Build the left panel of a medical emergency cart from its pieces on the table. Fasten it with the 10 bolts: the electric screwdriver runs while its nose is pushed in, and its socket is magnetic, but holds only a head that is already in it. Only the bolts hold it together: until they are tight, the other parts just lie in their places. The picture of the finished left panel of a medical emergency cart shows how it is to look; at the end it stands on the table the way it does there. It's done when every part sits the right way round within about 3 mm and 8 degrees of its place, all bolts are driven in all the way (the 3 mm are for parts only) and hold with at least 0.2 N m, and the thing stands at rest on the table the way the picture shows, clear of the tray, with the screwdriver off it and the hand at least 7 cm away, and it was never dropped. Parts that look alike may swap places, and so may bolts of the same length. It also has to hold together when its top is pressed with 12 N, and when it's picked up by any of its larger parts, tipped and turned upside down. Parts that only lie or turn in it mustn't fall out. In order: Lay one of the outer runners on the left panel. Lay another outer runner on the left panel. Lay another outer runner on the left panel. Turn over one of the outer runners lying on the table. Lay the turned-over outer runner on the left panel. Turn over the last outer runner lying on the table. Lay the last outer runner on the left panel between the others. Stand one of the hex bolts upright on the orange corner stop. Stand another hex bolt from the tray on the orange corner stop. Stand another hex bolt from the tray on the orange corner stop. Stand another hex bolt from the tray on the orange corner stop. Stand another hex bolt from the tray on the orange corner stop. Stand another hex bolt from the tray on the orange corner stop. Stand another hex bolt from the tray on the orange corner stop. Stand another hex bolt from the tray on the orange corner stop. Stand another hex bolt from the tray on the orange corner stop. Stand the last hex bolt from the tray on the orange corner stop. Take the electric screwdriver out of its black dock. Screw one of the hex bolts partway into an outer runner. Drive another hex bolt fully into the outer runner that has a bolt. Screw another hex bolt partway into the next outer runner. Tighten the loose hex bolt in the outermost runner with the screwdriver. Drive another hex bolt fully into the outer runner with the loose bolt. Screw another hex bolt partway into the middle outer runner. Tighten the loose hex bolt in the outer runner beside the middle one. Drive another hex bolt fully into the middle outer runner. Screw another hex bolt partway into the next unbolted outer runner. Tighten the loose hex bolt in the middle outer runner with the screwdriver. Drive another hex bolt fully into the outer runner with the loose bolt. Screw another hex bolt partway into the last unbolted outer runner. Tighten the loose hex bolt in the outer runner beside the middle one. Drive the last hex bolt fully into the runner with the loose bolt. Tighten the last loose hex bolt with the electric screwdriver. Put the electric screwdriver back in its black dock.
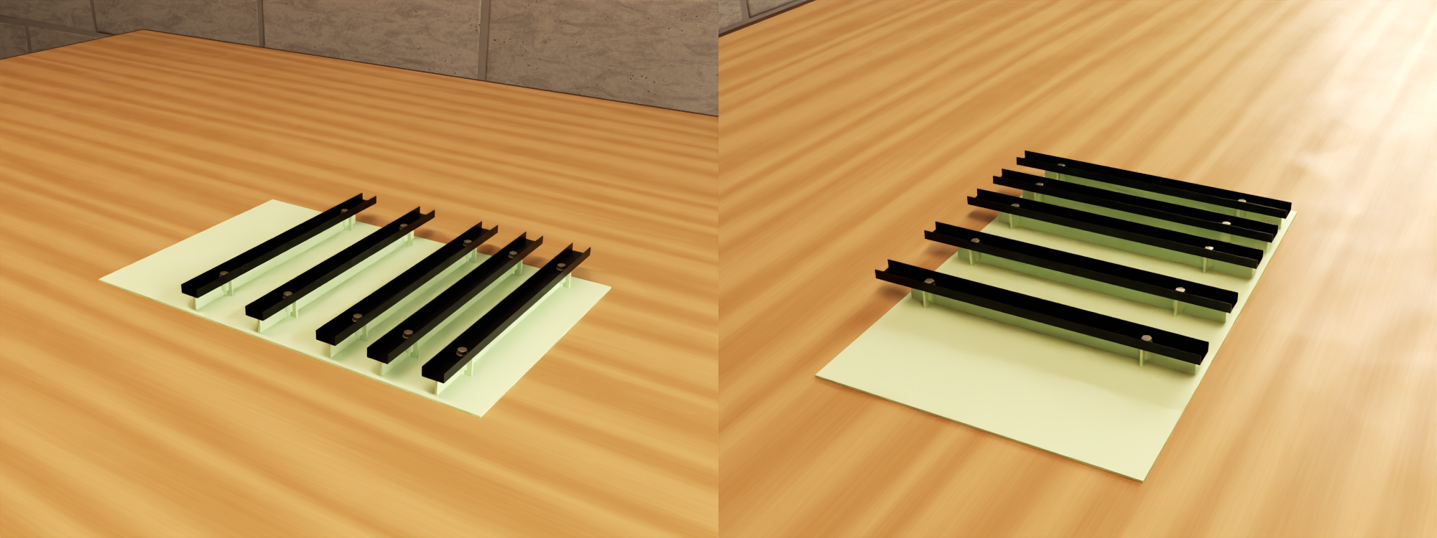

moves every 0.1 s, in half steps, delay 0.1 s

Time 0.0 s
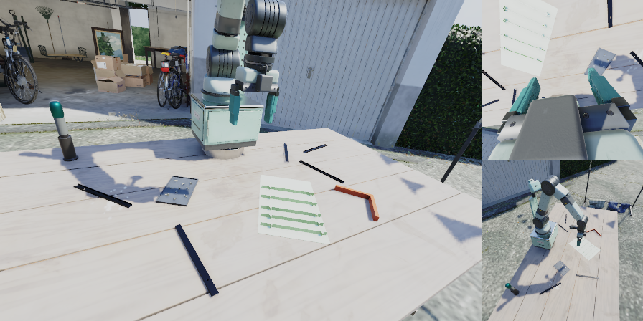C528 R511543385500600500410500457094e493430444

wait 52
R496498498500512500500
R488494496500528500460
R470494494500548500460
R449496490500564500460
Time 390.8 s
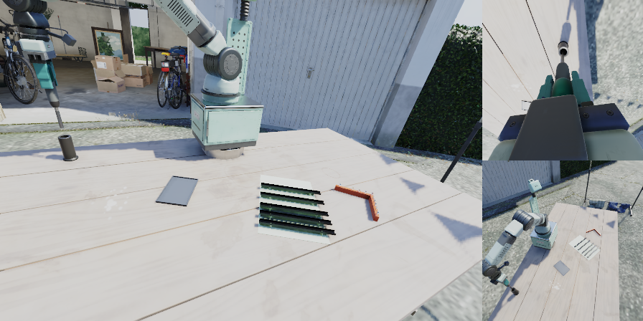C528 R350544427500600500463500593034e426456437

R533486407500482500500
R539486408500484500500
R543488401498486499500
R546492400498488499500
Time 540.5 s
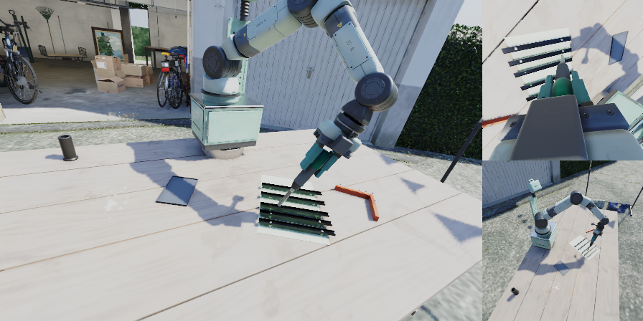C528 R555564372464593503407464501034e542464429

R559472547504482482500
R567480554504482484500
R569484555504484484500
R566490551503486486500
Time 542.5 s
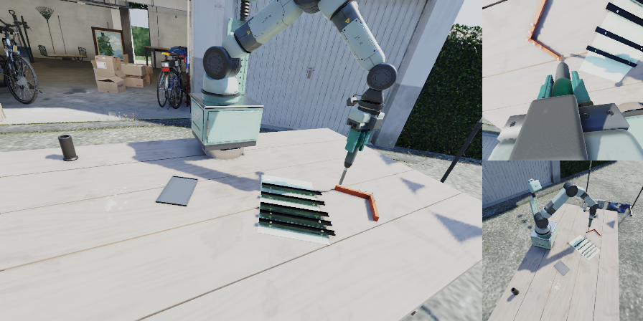C528 R602566412500600500408500462034e547457446

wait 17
R502498501
R509502513
R516506526497500501500
R518506527
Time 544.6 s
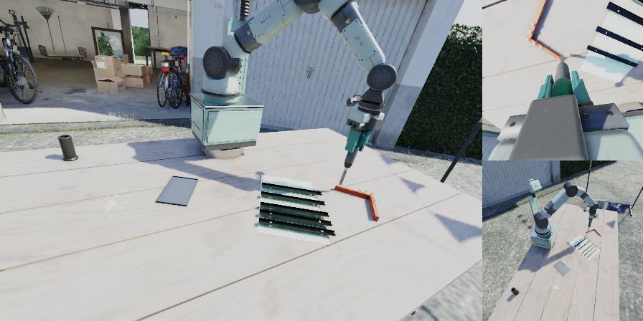C528 R603567414500600500408500462034e549458448

R509502513
hold
hold
hold
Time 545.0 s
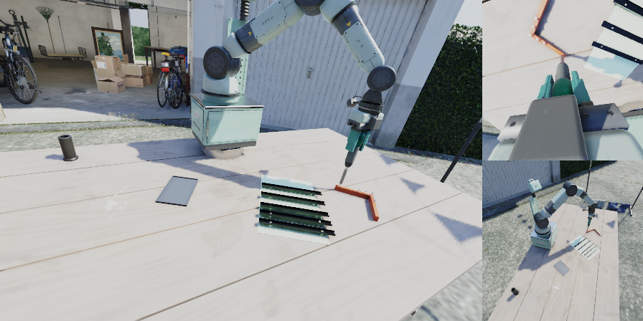C528 R605568416500600498407499462034e550458449

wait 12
R500502500
R500506500
R500506500
hold
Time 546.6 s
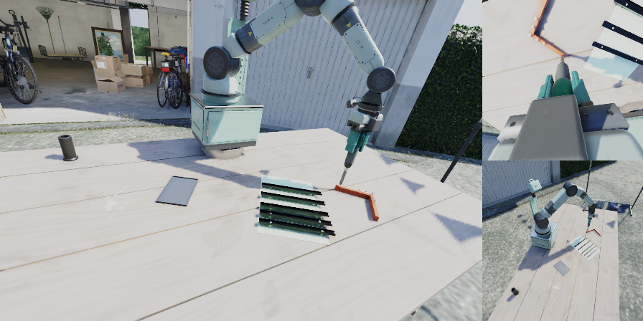C528 R605569416500600498408499462034e550459449

hold
hold
hold
hold
hold
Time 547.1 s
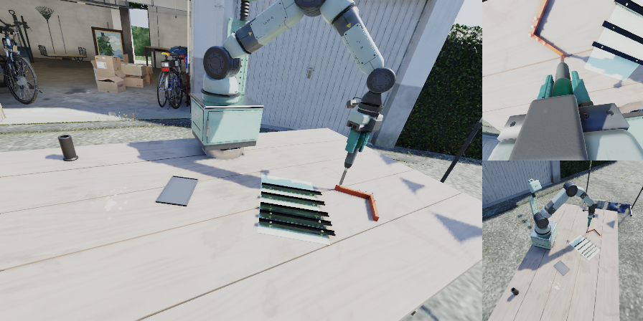C528 R605569416500600499407499462034e550459449

hold
hold
hold
hold
hold
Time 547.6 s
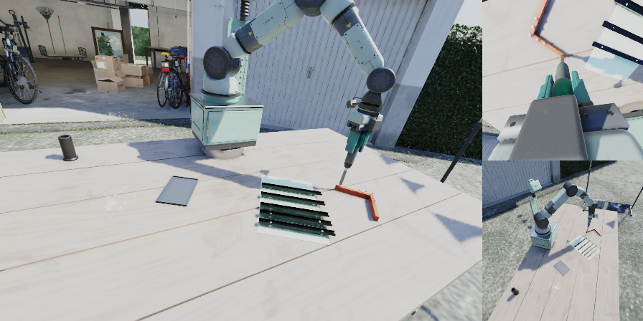C528 R605569416500600499407499462034e550459449

hold
hold
R498490499500502500500
R497468496500504500500
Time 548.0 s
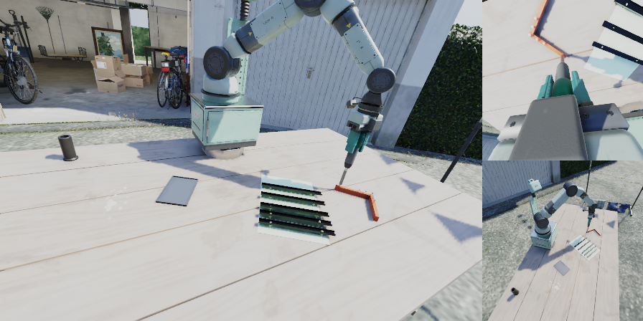C528 R605568416500600499407499463034e550459449

R488454483500512500500
R466458456500526500500
R446472433501534498500
R437484419501534498500
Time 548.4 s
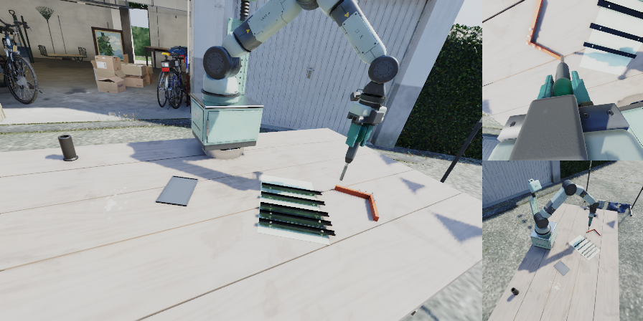C528 R600561409500600499403499475034e546455448

R434494418500530500500
R430498420500526500500
R429500422500524500500
R434504427500522500500
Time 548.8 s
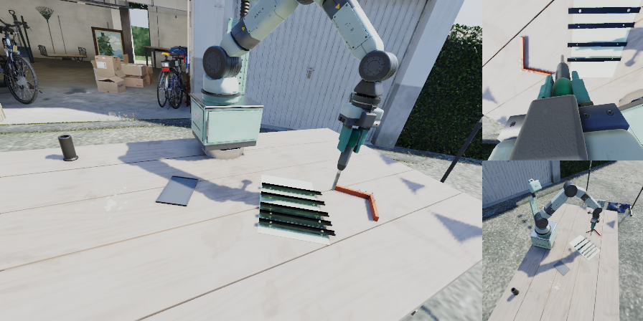C528 R583560390500600499400500500034e538453439

R439512429500520500500
R454520445500516500500
R464524460499510502500
R479526476499504502500
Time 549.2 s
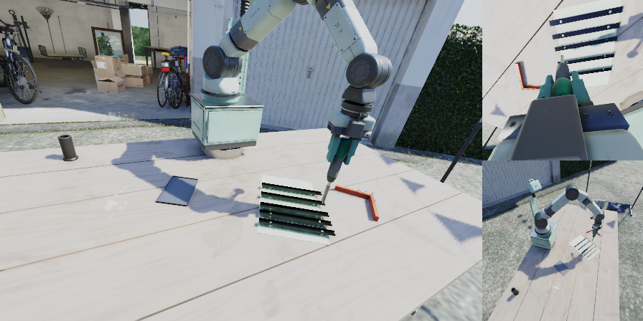C528 R572564377500600499401500512034e535456431

R490522488
R496518496
R499510497
R501504498
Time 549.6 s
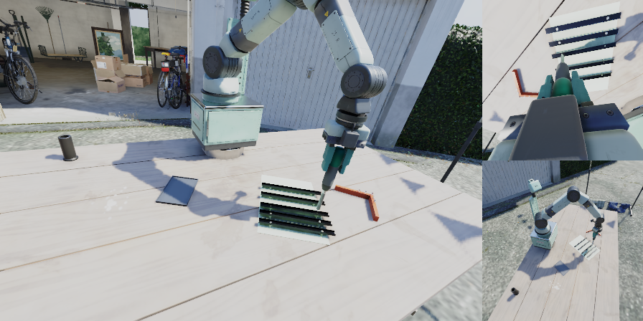C528 R570568376500600499401500512034e536458429

hold
R502500501
hold
hold
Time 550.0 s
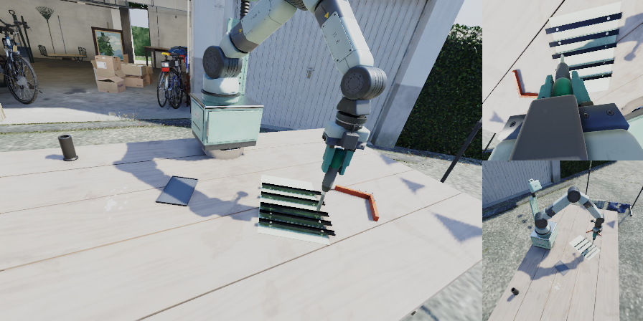C528 R570569376500600499401500512034e536458429

hold
hold
hold
hold
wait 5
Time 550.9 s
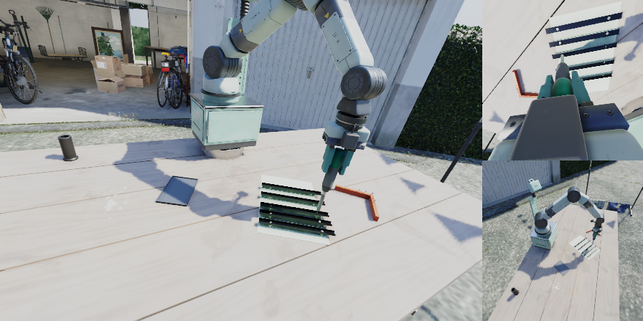C528 R570569376500600499401500512034e536458429

R500500500
R500506500
R502510501497500501500
R502508501
hold
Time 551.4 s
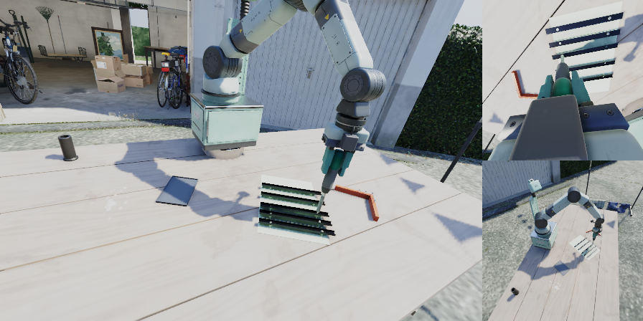C528 R571571376499600498401500512034e537459429

hold
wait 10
R500500500
R500502500
R500502500
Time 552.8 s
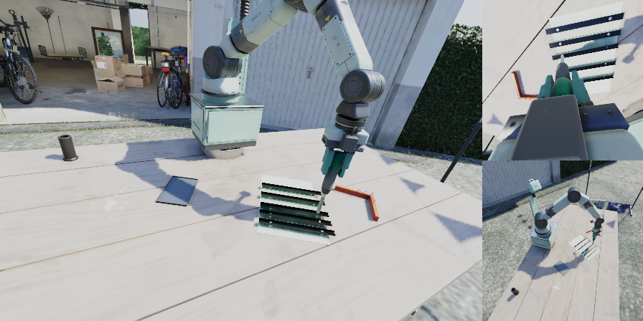C528 R571571376499600498401499512034e537459429

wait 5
R500500500
hold
hold
hold
hold
R500504500
R500508500
R500508500
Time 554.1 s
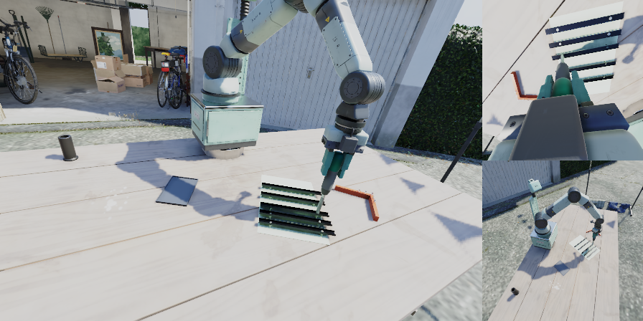C528 R571572376499600498401499512034e537459428

R500508500
hold
R500508500
hold
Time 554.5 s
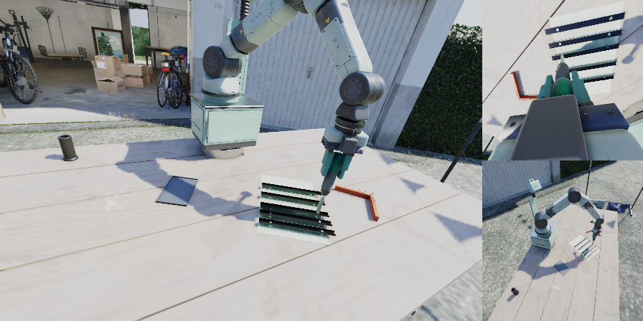C528 R571572376499600498401499512034e538460428

hold
hold
R500508500
hold
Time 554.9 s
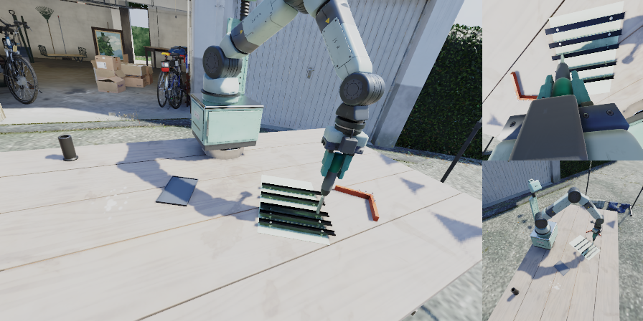C528 R571572376499600498401499512034e538460428

hold
R500508500
hold
R500504500
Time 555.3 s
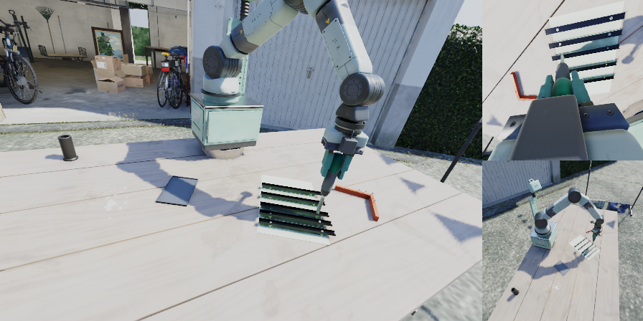C528 R571572376499600498401499512034e538460428

R500500500
R500500500
R500500500
hold
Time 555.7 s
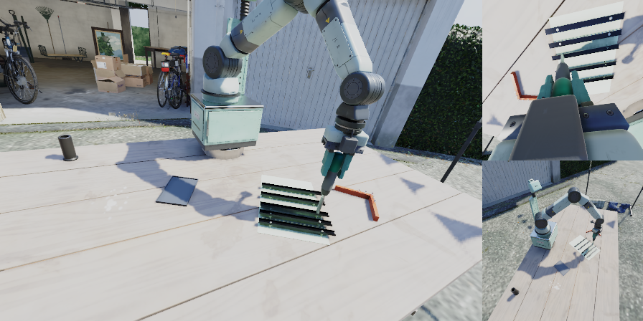C528 R571572376499600498401499512034e538460428

hold
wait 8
R507502499500500504500
R514502498500500509500
R521502497502500514500
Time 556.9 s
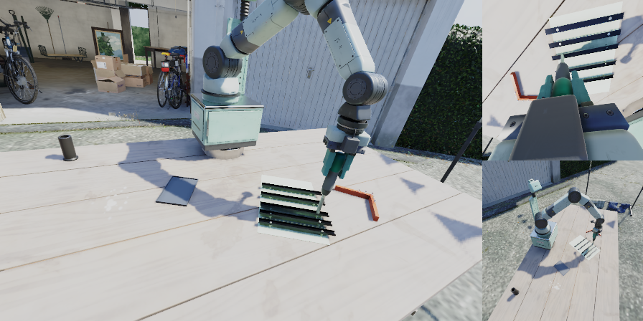C528 R572572375495600498401495512034e540462429

R524504496503500517500
R529504496501500521500
R531506496502500523500
R533508496502500523500
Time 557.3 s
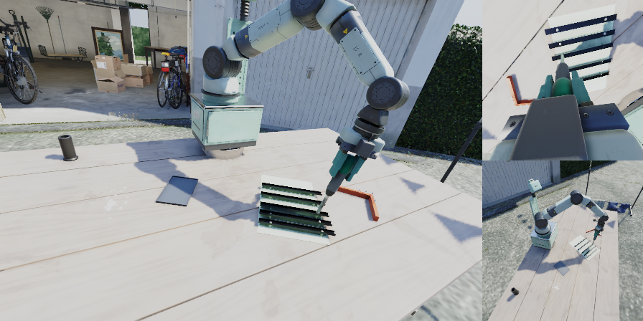C528 R577572375480598501403480512034e546469429

R530510497502500523500
R530510497502500523500
R526512497502500519500
R519508498502498514500
